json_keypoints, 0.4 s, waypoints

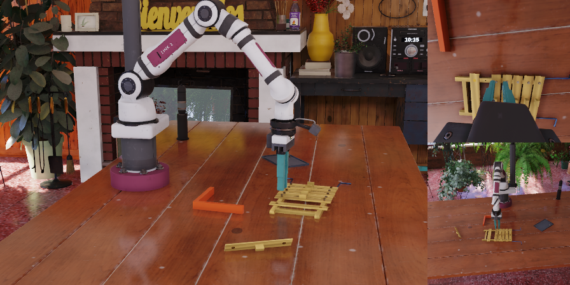R 421 -90 44, -1 0 -100, 19 98 0, 16. Camera 556 -1611 514, -20 95 -23, 98 20 -1
{"arm": {"points": [422.1, -90.0, 163.6, 417.4, -107.9, 43.6, 424.1, -72.3, 43.5]}}

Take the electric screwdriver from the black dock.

{"arm": {"points": [423.8, -19.7, 188.1, 426.9, -37.7, 68.1, 421.8, -1.8, 68.1]}}
